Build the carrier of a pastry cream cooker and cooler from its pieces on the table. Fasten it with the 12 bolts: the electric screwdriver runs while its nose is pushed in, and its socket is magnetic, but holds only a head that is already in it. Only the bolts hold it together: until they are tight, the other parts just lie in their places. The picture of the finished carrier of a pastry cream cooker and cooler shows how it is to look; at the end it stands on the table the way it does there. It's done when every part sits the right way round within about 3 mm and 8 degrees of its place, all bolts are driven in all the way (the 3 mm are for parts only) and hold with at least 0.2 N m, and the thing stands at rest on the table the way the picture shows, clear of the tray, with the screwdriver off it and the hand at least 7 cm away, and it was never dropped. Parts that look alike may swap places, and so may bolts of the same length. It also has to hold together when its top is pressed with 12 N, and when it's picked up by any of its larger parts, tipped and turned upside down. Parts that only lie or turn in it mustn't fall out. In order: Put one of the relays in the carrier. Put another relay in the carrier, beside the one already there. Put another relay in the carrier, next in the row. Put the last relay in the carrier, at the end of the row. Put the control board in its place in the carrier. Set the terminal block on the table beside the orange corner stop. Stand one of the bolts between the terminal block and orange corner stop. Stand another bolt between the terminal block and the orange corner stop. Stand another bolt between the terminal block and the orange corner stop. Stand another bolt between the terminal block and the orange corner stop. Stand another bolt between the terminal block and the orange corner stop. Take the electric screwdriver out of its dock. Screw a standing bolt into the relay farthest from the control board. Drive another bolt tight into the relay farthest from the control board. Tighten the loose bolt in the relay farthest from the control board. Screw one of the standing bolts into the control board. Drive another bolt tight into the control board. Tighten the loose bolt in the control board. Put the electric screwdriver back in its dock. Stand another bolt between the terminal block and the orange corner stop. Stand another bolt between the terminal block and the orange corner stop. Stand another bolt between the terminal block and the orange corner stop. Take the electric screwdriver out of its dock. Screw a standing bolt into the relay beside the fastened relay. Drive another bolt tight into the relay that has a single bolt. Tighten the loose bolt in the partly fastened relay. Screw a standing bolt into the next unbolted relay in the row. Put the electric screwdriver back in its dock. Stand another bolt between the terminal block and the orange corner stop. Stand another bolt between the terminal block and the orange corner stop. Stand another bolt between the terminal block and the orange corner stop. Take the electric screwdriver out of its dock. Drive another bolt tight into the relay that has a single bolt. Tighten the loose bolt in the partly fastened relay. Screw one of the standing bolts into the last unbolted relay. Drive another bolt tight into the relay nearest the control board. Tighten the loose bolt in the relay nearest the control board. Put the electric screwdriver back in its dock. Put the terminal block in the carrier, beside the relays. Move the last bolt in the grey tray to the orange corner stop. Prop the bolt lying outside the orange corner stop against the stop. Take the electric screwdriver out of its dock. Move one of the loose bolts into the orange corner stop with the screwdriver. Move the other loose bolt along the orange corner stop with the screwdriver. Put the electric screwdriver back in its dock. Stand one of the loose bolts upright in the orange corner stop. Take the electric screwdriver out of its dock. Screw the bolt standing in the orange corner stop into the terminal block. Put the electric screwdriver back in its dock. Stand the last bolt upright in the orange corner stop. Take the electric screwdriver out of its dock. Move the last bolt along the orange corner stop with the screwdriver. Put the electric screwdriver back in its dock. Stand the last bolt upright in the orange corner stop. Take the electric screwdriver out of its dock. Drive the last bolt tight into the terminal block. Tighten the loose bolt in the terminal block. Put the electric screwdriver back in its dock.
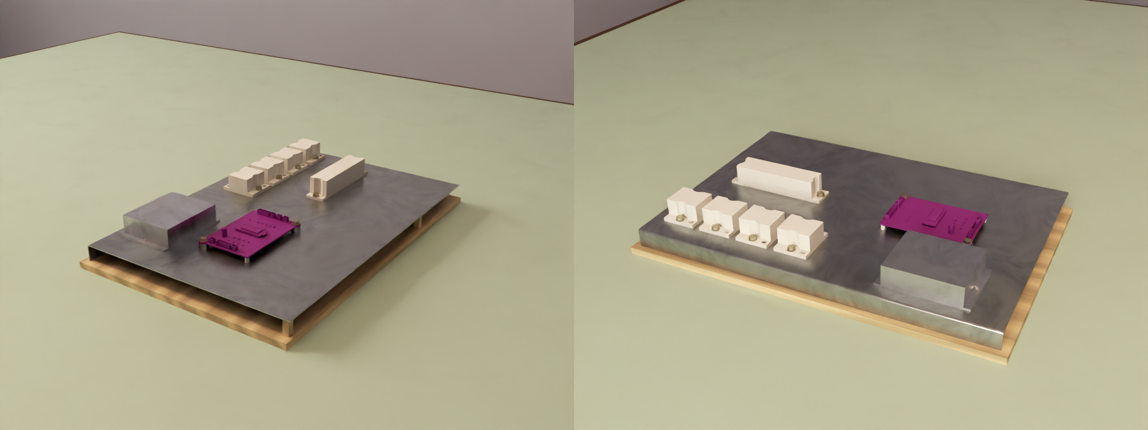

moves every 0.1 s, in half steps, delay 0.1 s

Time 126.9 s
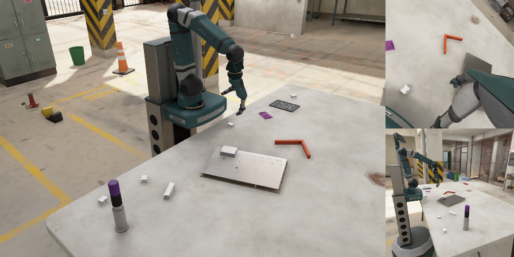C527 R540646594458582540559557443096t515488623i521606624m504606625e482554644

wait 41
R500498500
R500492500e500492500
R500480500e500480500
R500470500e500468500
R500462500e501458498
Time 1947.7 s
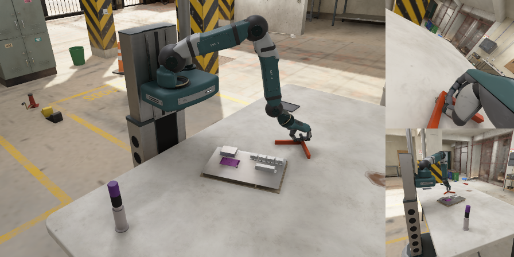C527 R620691577515598511598486484000t518539606i519552608m507544569e559559573

R500502500
Rt500501499m500500501
hold
hold
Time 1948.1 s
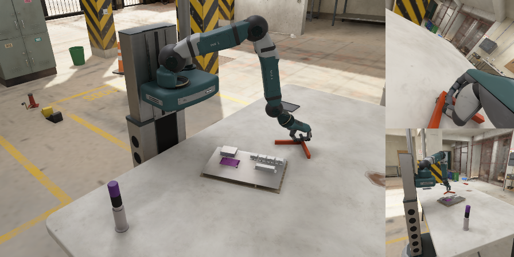C527 R620691577515598511598486484000t518539606i519552608m507543570e559559573

hold
hold
hold
Rm500500501
hold
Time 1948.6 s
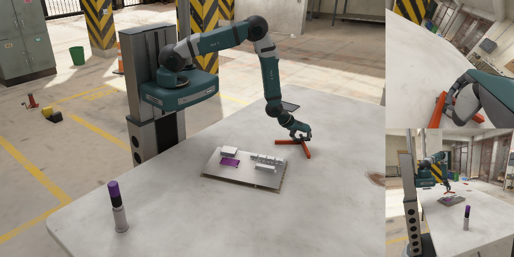C527 R620692577515598511598486484000t518539606i519552608m507543570e559559573

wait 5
Rt500501500
hold
Rt500499500i500501500
Rt500497500i500502500
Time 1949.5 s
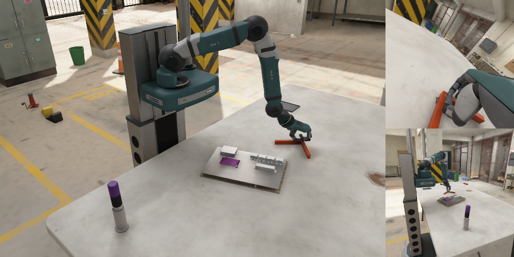C527 R620692577515598511598486484000t518539606i519552608m507543571e559559573

Ri500503500
hold
hold
hold
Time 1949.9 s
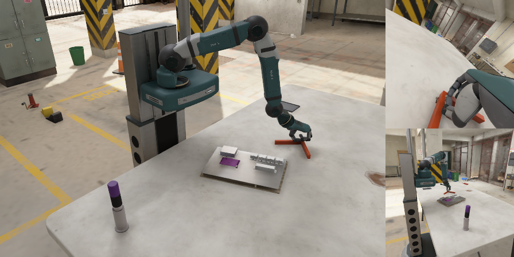C527 R620692577515598511598486484000t518537606i519555608m507543571e559559573

hold
hold
Rt500499500
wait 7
R502500499t500503501i500496499m500500503
Rt500505500
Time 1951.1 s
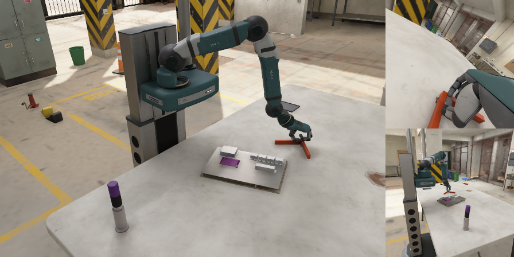C527 R620692577515598511598486484000t517536606i519555608m507543571e559560573

Rt500505500
Rt500504500
Rt500504500
Rt500501499i500498499
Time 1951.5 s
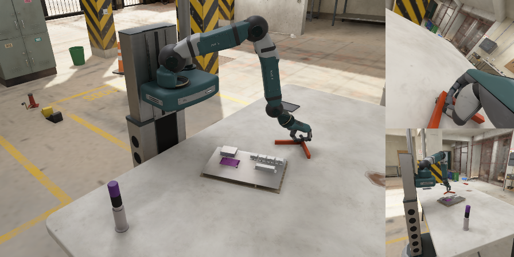C527 R620692577515598511598486484000t517540606i519552608m507543574e559560573

Ri501497499m500500497
Ri501496498
Rt501501499m500500497
Rm500500497
Ri500498499
Rt500502499
Rm500500499
hold
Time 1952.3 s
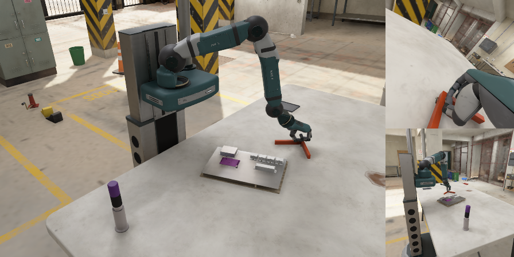C527 R620692577515598511598486484000t517539606i519551608m507543569e559560573

hold
Rt500501499i500500499m500500501
Rt500499500i499503500m500500502
Rt500498500i499506500m500499504
hold
Rt500498500m499500502
Rm499501502
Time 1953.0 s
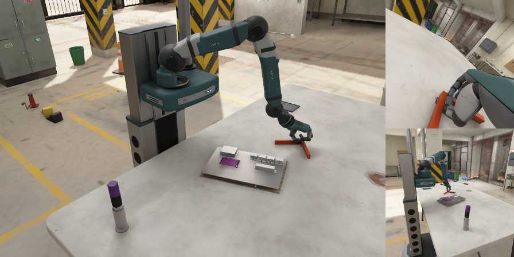C527 R620692577515598511598486484000t517538606i519556608m507543572e559560573

hold
Rt500496500i499504500
hold
hold
Rt500498501i500501500
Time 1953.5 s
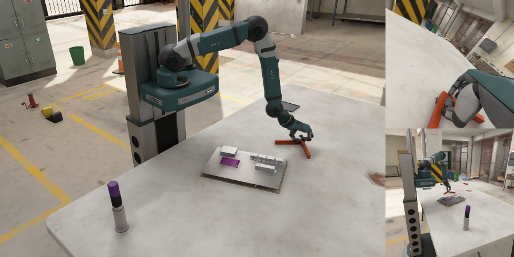C527 R620692577515598511598486484003t517534606i518560608m506544574e559560573

hold
Rt500498501
hold
R499490496t501498501
R497478490500502500500
R495474478500504500500t501500500
R494478468500506500500t500501500
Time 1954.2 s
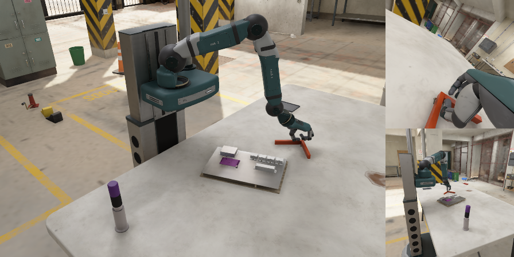C527 R620689576515598510598486483005t518532607i518560608m506544574e558556571

R495486475
R499494490500502500500
hold
hold
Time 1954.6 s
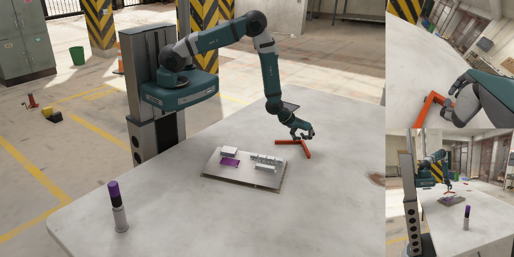C527 R619686572516598510597486481004t518533607i518560608m506544574e557554570

R499500498
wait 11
R500500500
hold
hold
hold
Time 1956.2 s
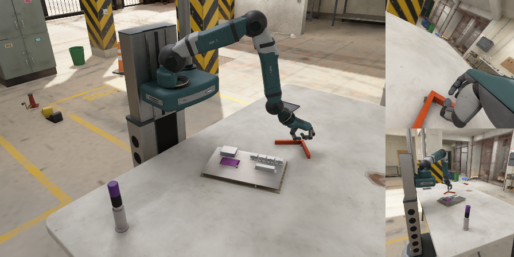C527 R619686572516598510597486481004t518533607i518560608m506544574e557554570

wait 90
R500486500
R500468500
R500456500
R499454498
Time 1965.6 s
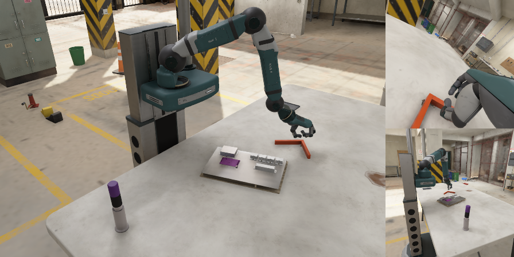C527 R619680572516598510597486481004t518533607i518560608m506544574e555549570

R500460500
R500470500
R500482500
R500494500
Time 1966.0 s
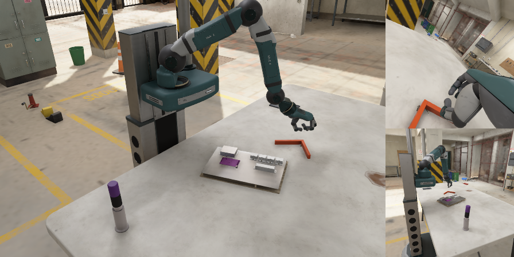C527 R619674571516598510597486481004t518533607i518560608m506544574e552544570

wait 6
Rt500502498i500498502
Rt500507492i499495511
Rt501509485i498493517
Rt502508479i499491513
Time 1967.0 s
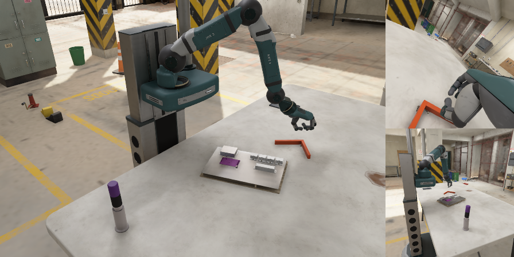C527 R619674572516598510597486481000t518537602i517559616m506544574e552544570

Rt502505484i500491505
Rt502503489
Rt501501494
Ri501496499
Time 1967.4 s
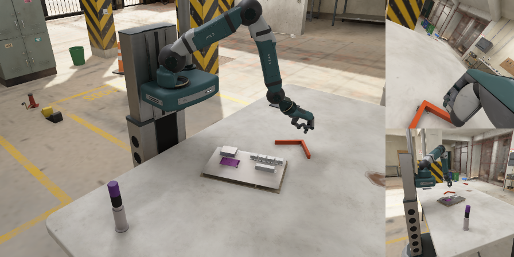C527 R619674572516598510597486481000t520544583i517550625m506544574e552544570

Ri500498499
Ri500499500
hold
R497502505499498498500i500499500
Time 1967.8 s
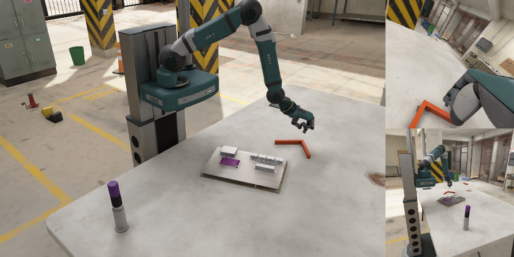C527 R619674572516598510597486481000t521544581i517548625m506544574e552544570

R487516522492488491500i500499500
R477530541487480485500
R470540551483476480500i500501500
R470544551483474480500
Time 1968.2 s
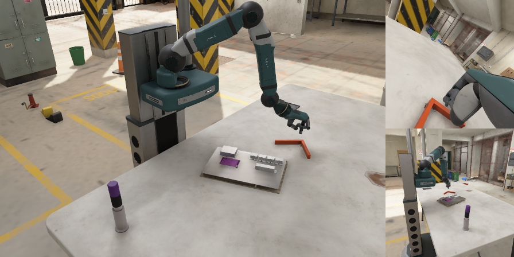C527 R615679579524597504597476495000t521544581i517546624m506544574e555549574

R481540537488484486500
R493532519496492493500i500502501
R499518508i500502501
hold
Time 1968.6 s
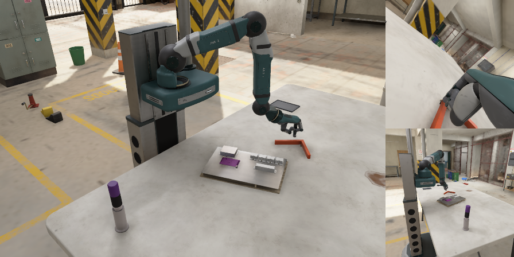C527 R613686584531595501595469505000t521544580i518547624m506544574e558557577

R498500501
hold
hold
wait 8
R500508500
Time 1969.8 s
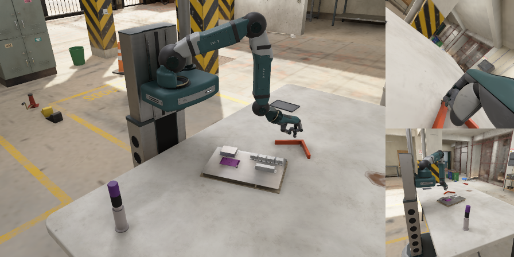C527 R613686584531595501595469504000t521544581i518548624m506544574e558557577

R500518500
R501522502
R500520500
R500514500
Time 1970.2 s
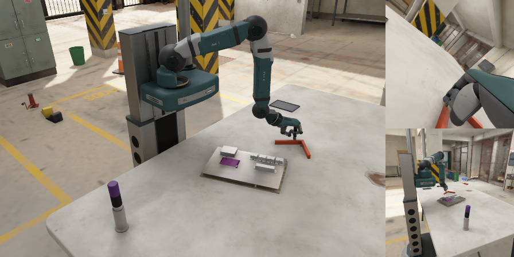C527 R613690584531595501595469504000t521544581i518548625m506544574e560561578

R502508499
R502508499
R503508500
R507504499
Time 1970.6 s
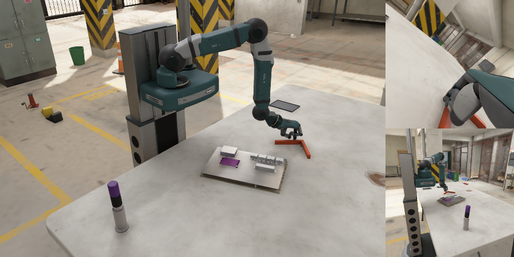C527 R614692584531595501595469504000t521544581i518548625m506544574e560563578

R512500498
R514500498
R516500497
R517498499500500500500
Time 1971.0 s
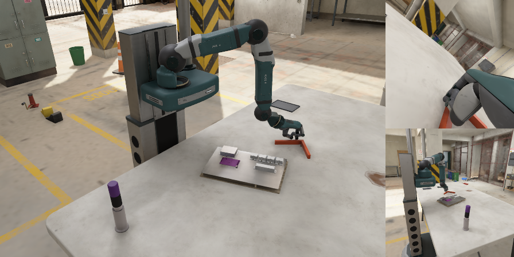C527 R617692584531595501595469504000t521544581i518548624m506544574e560564577

R516498500
R513498500
R514500498
R514500498
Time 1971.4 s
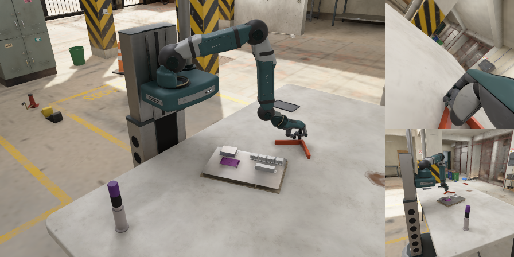C527 R620692583531595501595469504000t521544581i518548624m506544574e561564577

R514500498
R514500498
R514500498
R516500500
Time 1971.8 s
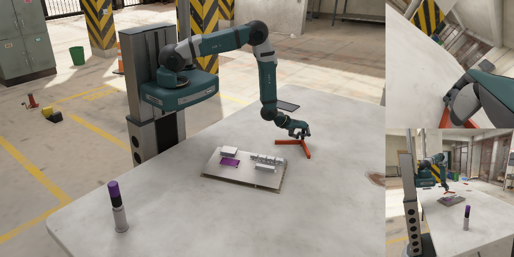C527 R623692583531595501595469504000t521544581i518548624m506544574e561565577

R516500500
R516500500
R516498500
R514498498
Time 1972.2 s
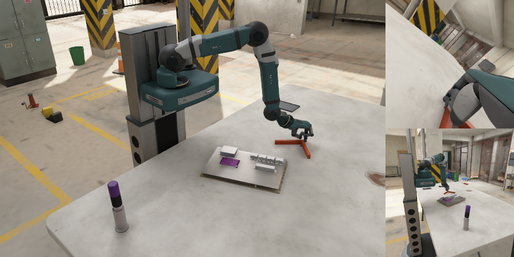C527 R627692583531595501595469504000t521544581i518548624m506544574e561566577

R514500498500500500500
R516500500
R516500500
R514500498
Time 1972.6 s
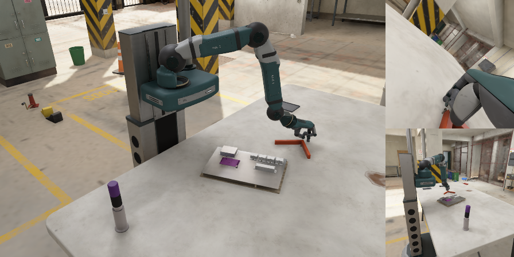C527 R630692583531595501595469504000t521544581i518548624m506544574e561566577

R514498498
R513496500
R510492499
R504484499
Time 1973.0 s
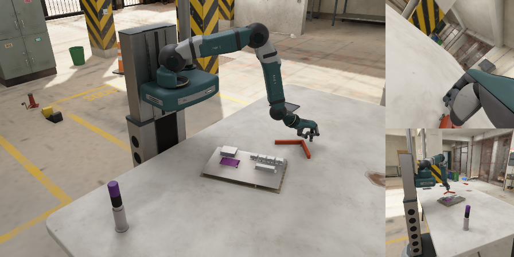C527 R633692583531595501595469504000t521544581i518548624m506544574e561567577

R500476500
R500470500
R502472499
R503482500
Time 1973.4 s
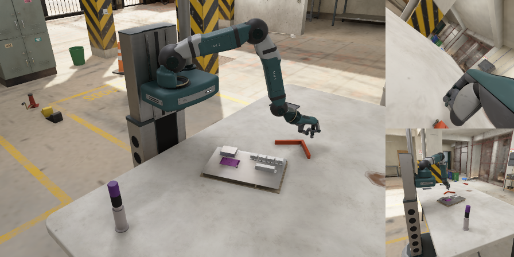C527 R633687583531595501595469504000t521544581i518548624m506544574e560563577

hold
R500498500
hold
hold
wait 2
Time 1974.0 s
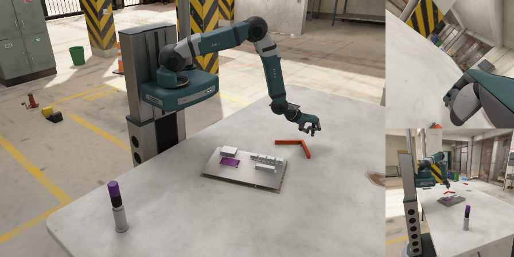C527 R634685583531595501595469504000t521544581i518548624m506544574e560561577

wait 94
R497500497501502502500
R483496489
R469492479501504504500
R465492474501504507500
R467498476499504508500
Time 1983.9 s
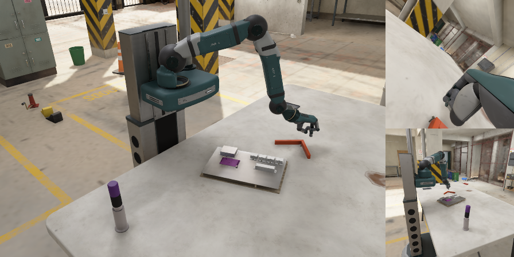C527 R630684581529596501596471502000t521544580i518548625m506544574e559559576

R479508484
R491516492
R497512497
hold
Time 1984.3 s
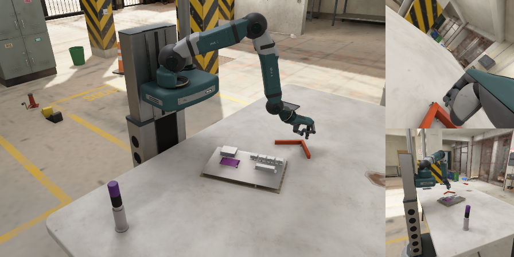C527 R625686577526597500597474500000t521544581i518548625m506544574e559558574

R500500500
hold
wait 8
R500504500
R500512500
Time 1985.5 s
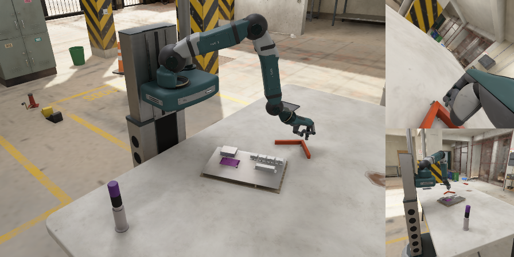C527 R625686577526597500597474500000t521544580i518548625m506544574e559558574

R500518500
R500518500
R500516500
R499512498
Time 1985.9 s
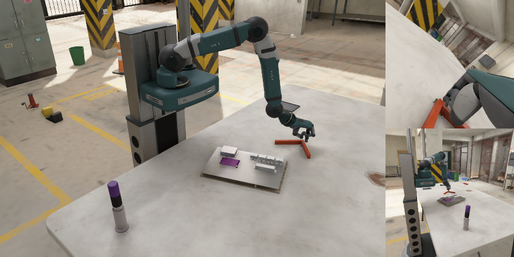C527 R625689577525597500597475500000t521544581i518548625m506544574e560561574

R499510498
R498510501
R500508503
R501502504
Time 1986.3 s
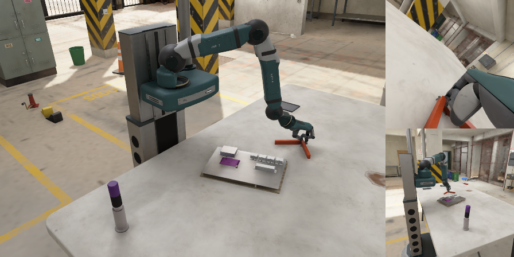C527 R625692578525597500597475500000t521544580i518548625m506544574e561564574

R500500506
R500500506
R500500506500498500500
R501500507i499500500
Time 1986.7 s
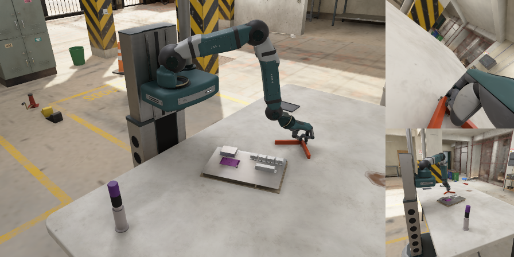C527 R625692579526597500597474501000t521544580i518548624m506544574e561564574

R501500507
R501500507500498500500
R501498507
R501498507
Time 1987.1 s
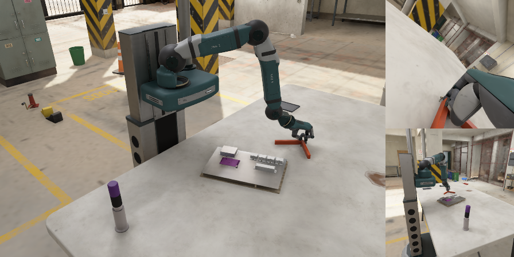C527 R625692580526597500597474502000t521544580i517548624m506544574e561564575

R500500506
R500500506500498500500
R501500507
R502500506
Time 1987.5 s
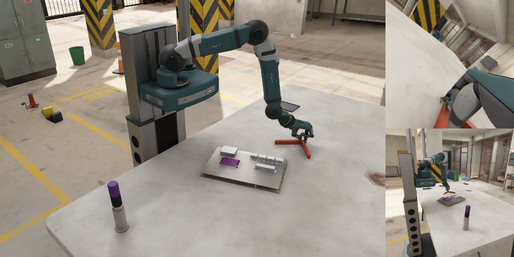C527 R625692582525597501597475503000t521544580i517548624m506544574e560564576

R500500506
R498500507500498500500
R498500507
R498500507
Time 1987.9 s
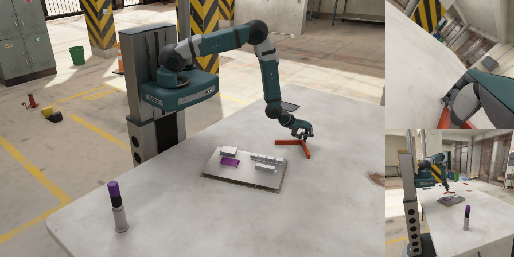C527 R625692583526597501597474504000t521544580i517548624m506544574e560564577

R498500507
R498500507500498500500
R497498505
R498496504
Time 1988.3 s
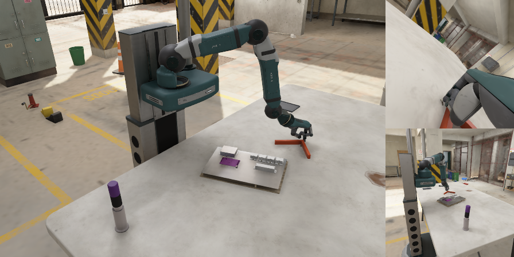C527 R625692584525597501597475505000t521544580i517548624m506544574e560564578

R500490503
R498482501
R499474498
R498470501
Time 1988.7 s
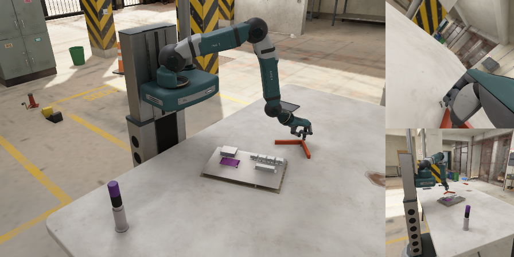C527 R625690585526597501597474505000t521544580i517548624m506544574e560562578

R500470503
R498484501
hold
hold
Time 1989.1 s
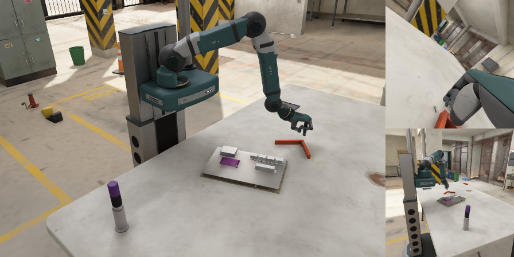C527 R625685585525597501597474505000t521544580i517548624m506544574e558557578

hold
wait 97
R499498498
R495498491
R494502490500502500500
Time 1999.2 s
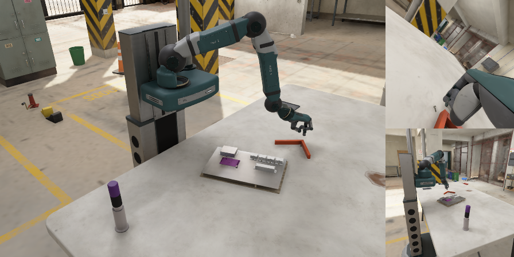C527 R624685584525597501597475505000t521544580i517548624m506544574e558557577

R495508494
R496512498
hold
hold
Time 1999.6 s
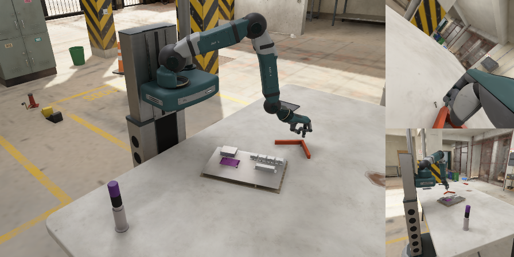C527 R623687584525597501597475504000t521544580i517548624m506544574e559558577

hold
hold
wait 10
R500508500
R502518499
